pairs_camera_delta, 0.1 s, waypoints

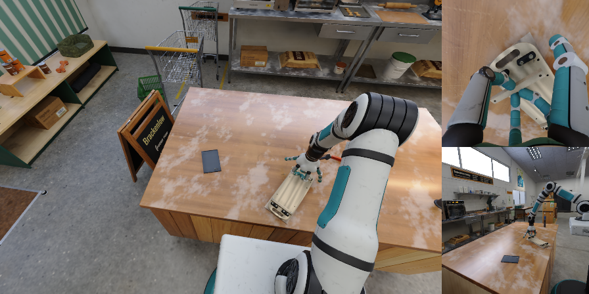R 406 137 982, -1 62 78, -66 59 -47, 11, tips 0 -13 133, 89 -29 145, 8 11 132, -8 11 132, -99 -32 140. Base. Camera 900, 0 -62 -78

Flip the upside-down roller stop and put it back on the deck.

position x=+14 y=+4 z=+3 rotation rx=+0.0 ry=+0.3 rz=+0.0 grip=-11 thumb thumb_x=+0 thumb_y=+4 thumb_z=-2 index index_x=+0 index_y=+0 index_z=+0 middle middle_x=+1 middle_y=-4 middle_z=-2 ring ring_x=+0 ring_y=-5 ring_z=-3 little little_x=+0 little_y=+0 little_z=+0 | base forward=+0 left=+0 turn_left=+0.0
